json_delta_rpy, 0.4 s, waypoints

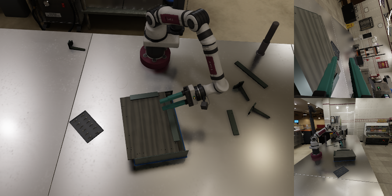R 416 59 182, 30 -93 -24, -31 -33 89, 28. Camera 981 36 1108, -54 -5 -84, -8 100 0

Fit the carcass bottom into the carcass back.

{"arm": {"position": {"x": -21.5, "y": 59.5, "z": -37.4}, "rotation": {"roll": -14.9, "pitch": 12.9, "yaw": 15.0}}}
